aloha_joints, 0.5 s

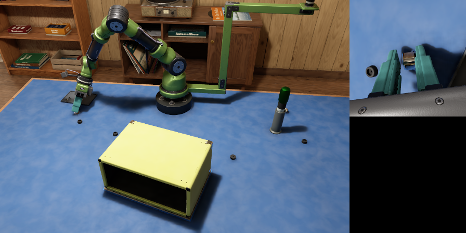R joints 53 40 -41 118 76 54 77, 114 -435 24, 42 -32 -85, -87 -39 -29, 24. Camera 1140 166 814, -78 -11 -61, -13 99 -1
[0.920, 0.695, -0.713, 2.058, 1.334, 0.937, 1.351, 0.26]

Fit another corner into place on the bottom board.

[0.912, 0.680, -0.718, 2.058, 1.311, 0.937, 1.355, 0.17]
